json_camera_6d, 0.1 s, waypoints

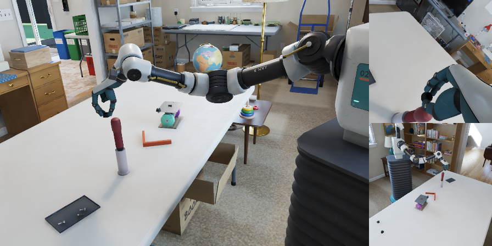R -276 -38 1057, 1 90 45, -98 -9 20, 14, tips 15 34 124, 23 63 125, 6 63 125, -10 43 56, -22 42 51. Base. Camera 682, -4 -90 -43
{"arm": {"position": [-0.276, -0.038, 1.057], "rotation": [-0.218, 0.437, -0.873, -0.976, -0.087, 0.201], "gripper": 0.014, "thumb": [0.015, 0.034, 0.124], "index": [0.023, 0.063, 0.125], "middle": [0.006, 0.063, 0.125], "ring": [-0.010, 0.043, 0.056], "little": [-0.022, 0.042, 0.051]}, "base": [0.000, 0.000, 0.000]}

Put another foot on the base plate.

{"arm": {"position": [-0.274, -0.062, 1.075], "rotation": [-0.284, 0.431, -0.857, -0.959, -0.109, 0.263], "gripper": 0.001, "thumb": [0.015, 0.040, 0.122], "index": [0.023, 0.060, 0.124], "middle": [0.006, 0.059, 0.124], "ring": [-0.010, 0.043, 0.056], "little": [-0.021, 0.041, 0.051]}, "base": [0.000, 0.000, 0.000]}
